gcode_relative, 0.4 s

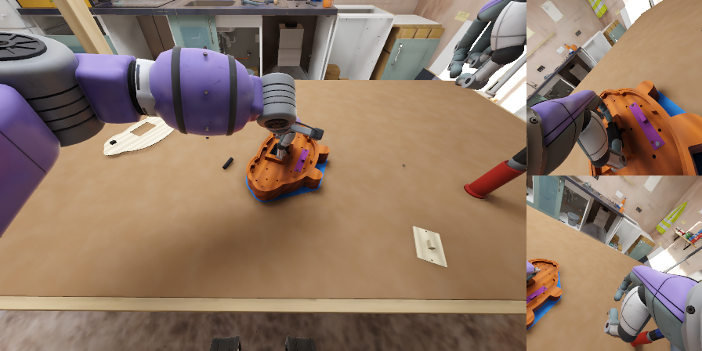R 482 -290 1033, 0 0 -100, 94 -34 0, 8, tips 18 31 106, 18 63 108, 6 43 74, -10 40 66. L 589 -63 808, 6 7 -100, -92 40 -3, 23, tips 17 -20 107, 17 -72 108, 6 -44 66, -10 -42 59. Base. Head 0 50. Camera 202 0 1151, 64 0 -77, 0 -100 0

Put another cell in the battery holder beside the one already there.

T1 G91 G1 X0.0 Y0.0 Z0.0 A0.0 B0.0 C0.0 S7.5
T2 G91 G1 X-0.6 Y-0.8 Z-8.2 A0.1 B-0.1 C0.0 S7.5
